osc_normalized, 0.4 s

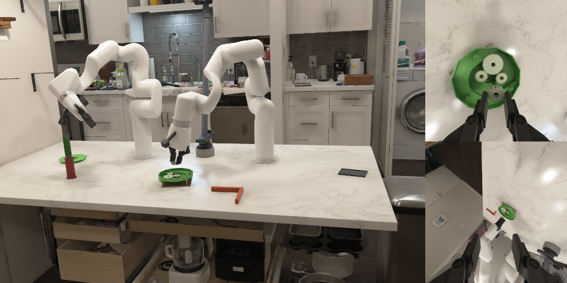R 427 -410 277, 29 77 -57, -77 -17 -62, 52. L 421 -2 111, -1 -24 -97, -32 -92 23, 27. Camera 2055 645 603, -93 -27 -24, -27 96 -5

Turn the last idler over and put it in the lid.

[-0.264, -0.450, -0.037, -0.172, 0.436, -0.310, -0.26, -0.105, -0.032, -0.134, 0.295, -0.048, -0.281, 0.62]
